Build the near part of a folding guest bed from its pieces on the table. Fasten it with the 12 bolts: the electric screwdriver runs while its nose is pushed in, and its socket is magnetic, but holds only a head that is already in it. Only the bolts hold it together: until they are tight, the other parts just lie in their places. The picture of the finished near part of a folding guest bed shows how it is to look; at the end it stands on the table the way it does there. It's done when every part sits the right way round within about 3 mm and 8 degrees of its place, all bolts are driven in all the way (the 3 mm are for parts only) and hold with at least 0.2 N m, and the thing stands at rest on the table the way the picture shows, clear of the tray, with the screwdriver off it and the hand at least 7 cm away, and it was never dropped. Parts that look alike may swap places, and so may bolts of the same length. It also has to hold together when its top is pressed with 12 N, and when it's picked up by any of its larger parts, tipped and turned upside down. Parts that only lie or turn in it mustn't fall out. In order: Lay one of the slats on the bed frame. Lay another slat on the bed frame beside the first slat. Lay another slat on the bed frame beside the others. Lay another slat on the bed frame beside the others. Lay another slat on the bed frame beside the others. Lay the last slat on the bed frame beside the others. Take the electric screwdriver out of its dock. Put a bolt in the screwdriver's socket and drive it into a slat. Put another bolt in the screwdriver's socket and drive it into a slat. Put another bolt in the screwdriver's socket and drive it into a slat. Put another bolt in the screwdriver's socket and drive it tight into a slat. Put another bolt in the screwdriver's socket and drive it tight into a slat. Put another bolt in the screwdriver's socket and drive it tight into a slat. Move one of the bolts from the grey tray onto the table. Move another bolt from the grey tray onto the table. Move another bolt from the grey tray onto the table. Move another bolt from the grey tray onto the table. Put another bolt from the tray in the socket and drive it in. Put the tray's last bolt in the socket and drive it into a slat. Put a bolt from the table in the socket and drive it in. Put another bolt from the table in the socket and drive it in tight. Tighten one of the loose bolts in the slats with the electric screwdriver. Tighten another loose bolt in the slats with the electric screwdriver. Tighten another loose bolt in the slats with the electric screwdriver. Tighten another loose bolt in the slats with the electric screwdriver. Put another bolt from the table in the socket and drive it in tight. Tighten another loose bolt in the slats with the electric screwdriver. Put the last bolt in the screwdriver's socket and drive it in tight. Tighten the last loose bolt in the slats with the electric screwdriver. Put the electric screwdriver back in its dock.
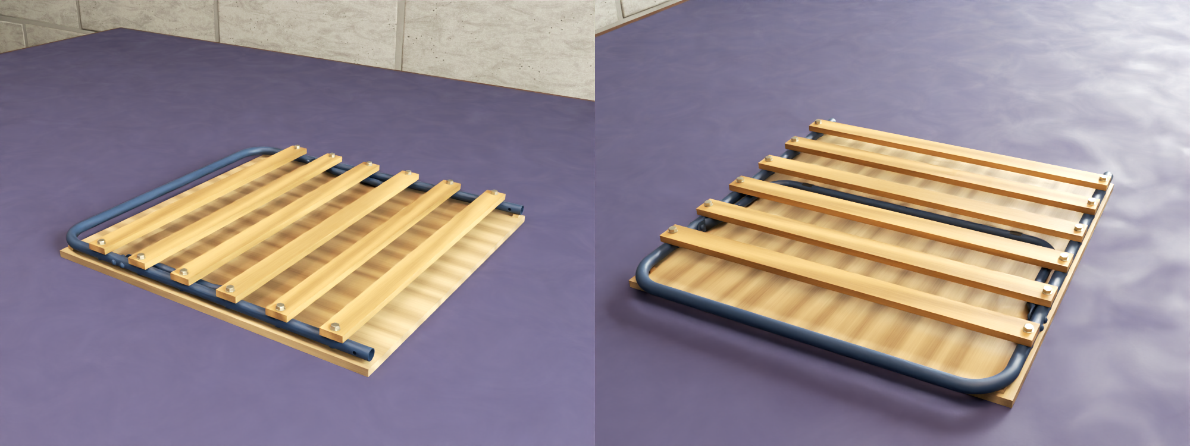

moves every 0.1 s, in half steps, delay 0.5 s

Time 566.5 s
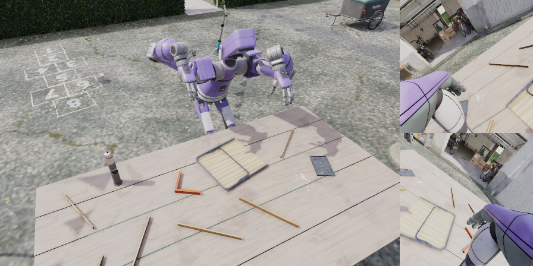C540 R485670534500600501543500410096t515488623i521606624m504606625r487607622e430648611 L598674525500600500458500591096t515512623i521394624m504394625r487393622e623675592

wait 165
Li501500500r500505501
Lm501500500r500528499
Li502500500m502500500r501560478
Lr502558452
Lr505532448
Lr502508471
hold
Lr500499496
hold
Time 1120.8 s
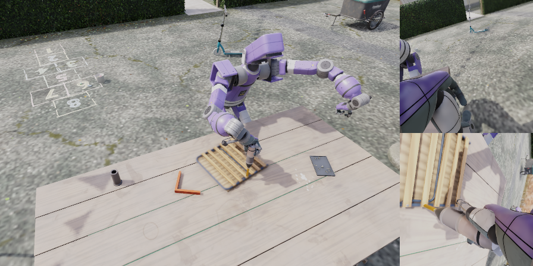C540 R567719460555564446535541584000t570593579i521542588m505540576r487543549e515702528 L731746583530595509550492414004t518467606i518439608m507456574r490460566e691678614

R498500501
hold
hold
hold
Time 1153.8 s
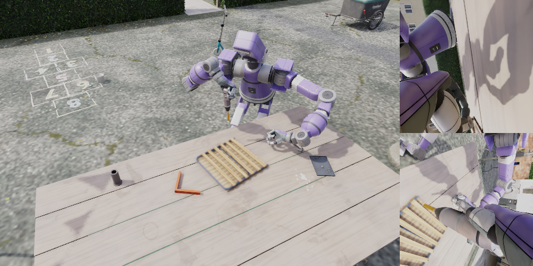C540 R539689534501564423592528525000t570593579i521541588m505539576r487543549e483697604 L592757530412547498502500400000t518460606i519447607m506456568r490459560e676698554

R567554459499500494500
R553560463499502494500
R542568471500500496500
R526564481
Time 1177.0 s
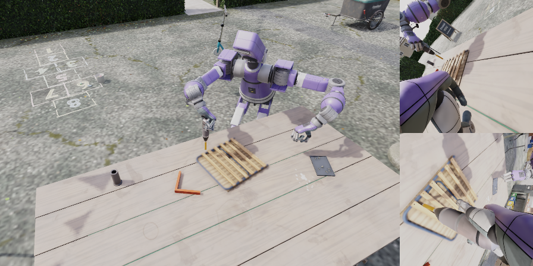C540 R501713497483564425590541514000t570593579i521541587m505539575r487543548e493696595 L639742511496597478599502490004t518467607i518439608m507457574r490460566e698692581

L559534474528446513500
R501498502 L555540476525450515500
L548544479519458513500
L537544485514470511500
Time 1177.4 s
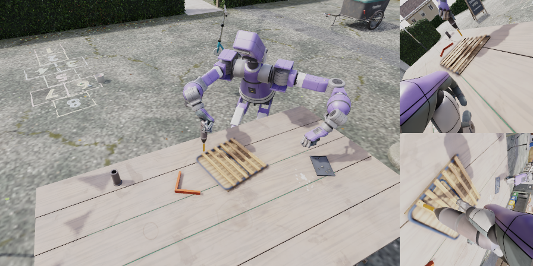C540 R500714497483564425590541514000t570593579i521541587m505539575r487543548e493696595 L651745506498600502596501529004t518467607i518439608m507457574r490460566e697692579

L523532491508482507500
hold
hold
L498500501499500498500
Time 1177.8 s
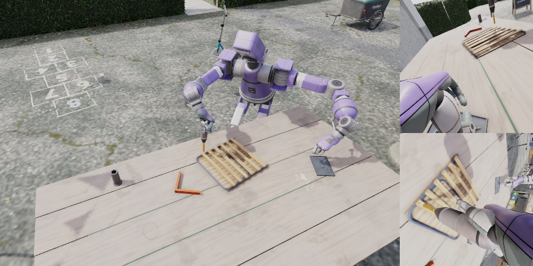C540 R500714497482564425590541514000t570593579i521541587m505539575r487543548e493696595 L662752501484597519578501563004t518467607i518439608m507457574r490460566e695693576

L500500500
hold
hold
hold
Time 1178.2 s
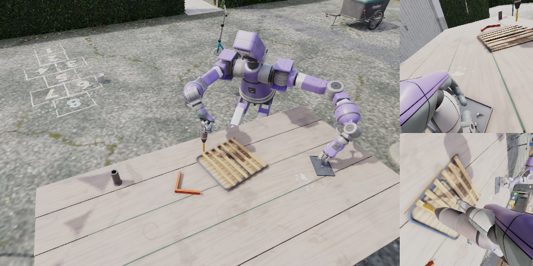C540 R500714497482564425590541514000t570593579i521541587m505539575r487543548e493696595 L666758499477595522570500571004t518467607i518439608m507457574r490460566e695694575

hold
hold
hold
hold
hold
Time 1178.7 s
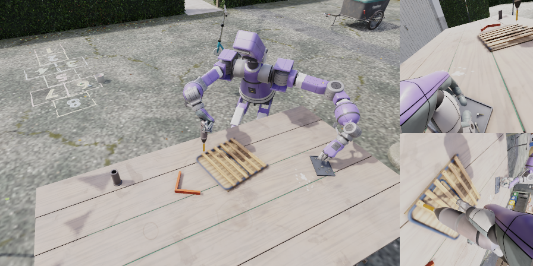C540 R500714497482564425590541514000t570593579i521541587m505539575r487543548e493696595 L666758499478595522570500571004t518467607i518439608m507457574r490460566e695693575

hold
hold
hold
hold
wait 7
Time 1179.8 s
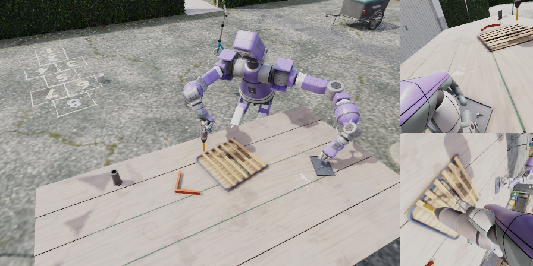C540 R500714497482564425590541514000t570593579i521541587m505539575r487543548e493696595 L666758499478595522570500571004t518467607i518439608m507457574r490460566e695693575

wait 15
R497502504
R495506504
R494508507
R494508507
hold
hold
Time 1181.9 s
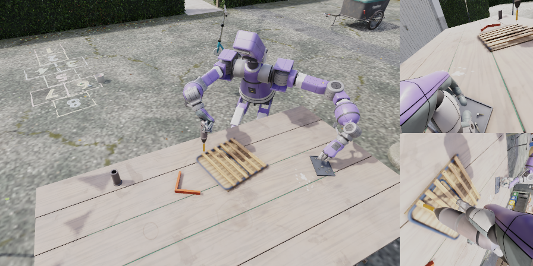C540 R500714497483564425590541514000t570593579i521541587m505539575r487543548e492696595 L666758499478595522570500571004t518467607i518439608m507457574r490460566e695693575

R501498502
hold
hold
hold
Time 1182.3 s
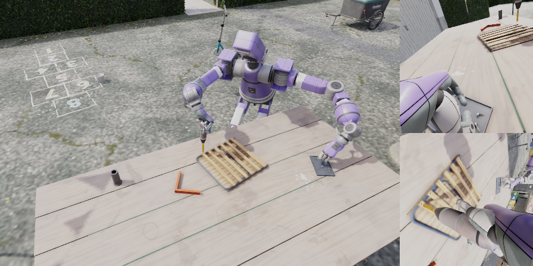C540 R499716498482564425590541514000t570593579i521541587m505539575r487543548e491698596 L666758499478595522570500571004t518467607i518439608m507457574r490460566e695693575

hold
hold
hold
hold
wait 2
